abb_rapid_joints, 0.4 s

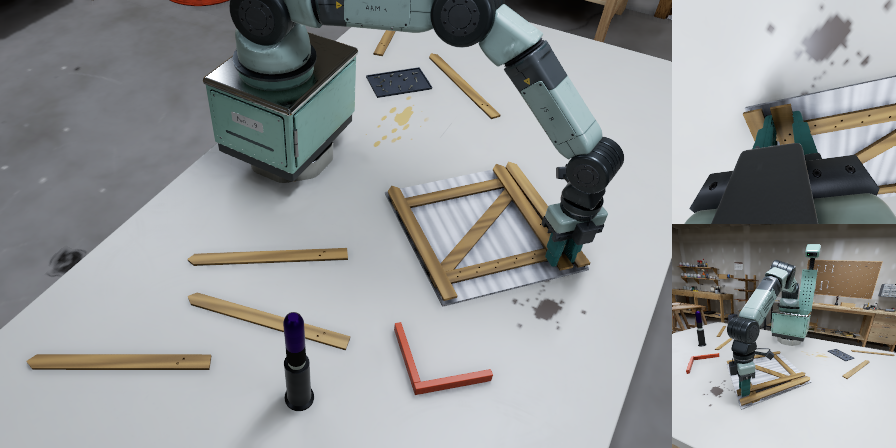R joints -9 74 -14 59 18 48 37, 625 -9 33, 1 -1 -100, -69 -72 0, 26. Camera 681 -920 958, -36 59 -72, 85 52 0
MoveAbsJ [-9.0,74.2,-14.5,59.3,17.8,48.3,36.6], vmax, fine, tool0;
g_MoveTo 26.2;

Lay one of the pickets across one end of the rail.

MoveAbsJ [-9.3,74.9,-14.8,58.9,18.0,48.5,37.8], vmax, fine, tool0;
g_MoveTo 23.6;
